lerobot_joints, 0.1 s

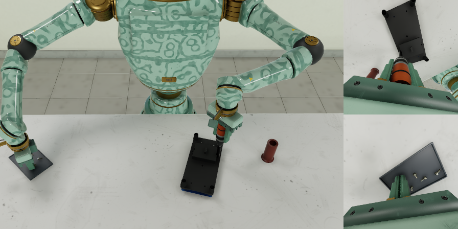R joints 60 64 -76 71 103 -77 92, 460 -508 775, 0 0 -100, -90 -44 0, 3. L joints 92 43 -97 112 111 -98 51, 440 176 916, 0 0 -100, -75 -66 -1, 37. Torso joints 323. Base. Camera 1160 -12 1772, -69 2 -72, 1 100 1
{"right_j1.pos": 59.7, "right_j2.pos": 64.0, "right_j3.pos": -76.2, "right_j4.pos": 70.9, "right_j5.pos": 103.0, "right_j6.pos": -77.0, "right_j7.pos": 92.5, "right_grip.pos": 2, "left_j1.pos": 91.7, "left_j2.pos": 42.8, "left_j3.pos": -97.3, "left_j4.pos": 111.9, "left_j5.pos": 110.8, "left_j6.pos": -97.6, "left_j7.pos": 50.8, "left_grip.pos": 34, "t1.pos": 322.6, "forward.pos": 0.0, "left.pos": 0.0, "turn_left.pos": 0.0}

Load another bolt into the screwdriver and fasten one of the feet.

{"right_j1.pos": 59.6, "right_j2.pos": 63.9, "right_j3.pos": -76.2, "right_j4.pos": 70.7, "right_j5.pos": 103.0, "right_j6.pos": -77.1, "right_j7.pos": 92.3, "right_grip.pos": 0, "left_j1.pos": 91.3, "left_j2.pos": 42.9, "left_j3.pos": -97.2, "left_j4.pos": 111.6, "left_j5.pos": 110.7, "left_j6.pos": -97.3, "left_j7.pos": 50.3, "left_grip.pos": 0, "t1.pos": 322.3, "forward.pos": 0.0, "left.pos": 0.0, "turn_left.pos": 0.0}
